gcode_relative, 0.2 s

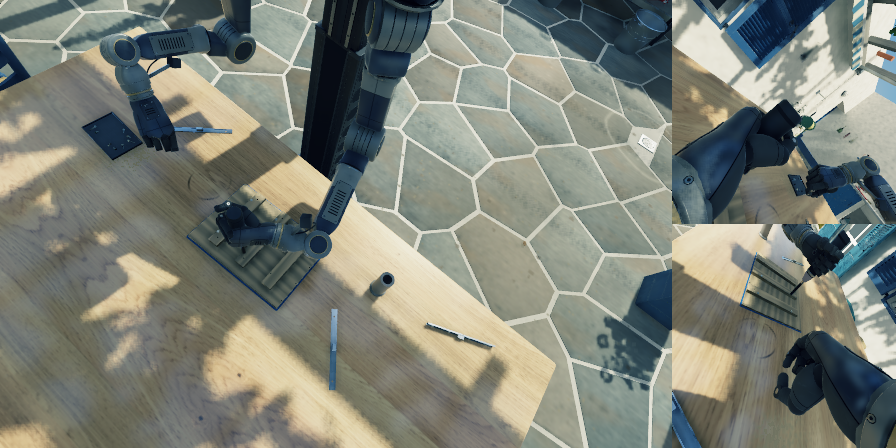R 415 -158 97, 2 -2 -100, 29 96 -1, 1, tips 18 35 106, 18 60 108, 6 43 74, -10 40 66, -21 39 60. L 475 116 196, -9 -99 7, -99 8 -12, 0, tips 36 -63 103, 20 -36 71, 5 -34 71, -9 -30 66, -22 -28 65. Base. Camera 665 458 907, -42 -15 -89, -63 76 17

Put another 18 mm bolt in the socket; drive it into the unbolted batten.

T1 G91 G1 X10.8 Y-38.0 Z-4.8 A-0.8 B-1.2 C-9.1 S1.7
T2 G91 G1 X12.2 Y4.9 Z3.8 A-1.8 B4.1 C-0.1 S0.0
